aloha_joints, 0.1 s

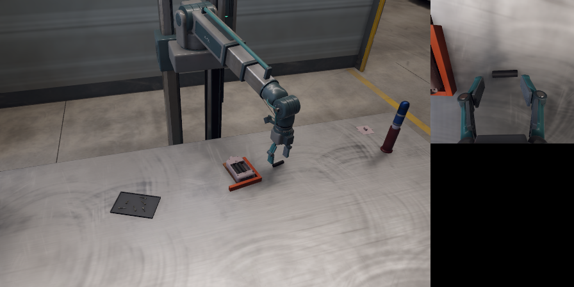R joints -16 79 103 96 0 -79 0, 671 176 44, -1 0 -100, -27 96 1, 62. Torso joints 670. Base. Camera 1572 -325 888, -76 21 -62, 26 97 1
[-0.278, 1.375, 0.103, 0.096, 0.003, -1.375, 0.007, 0.64, 0.670, 0.000, 0.000, 0.000]

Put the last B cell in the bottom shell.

[-0.284, 1.348, 0.105, 0.099, 0.004, -1.350, 0.012, 0.64, 0.670, 0.000, 0.000, 0.000]
